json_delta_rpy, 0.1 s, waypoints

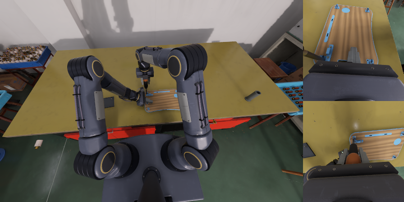R 533 -7 155, -2 0 -100, 0 -100 0, 34. L 444 -38 26, 0 -78 -63, -100 0 0, 0. Base. Camera 40 -5 719, 51 -5 -86, -9 -100 0

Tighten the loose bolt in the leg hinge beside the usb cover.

{"right": {"position": {"x": -0.1, "y": -1.0, "z": 16.0}, "rotation": {"roll": 0.2, "pitch": 0.1, "yaw": 0.0}, "grip": 0.22}, "left": {"position": {"x": -0.5, "y": 0.4, "z": -5.6}, "rotation": {"roll": 0.5, "pitch": 0.2, "yaw": 0.1}}, "base": {"forward": 0.0, "left": 0.6, "turn_left": 0.0}}
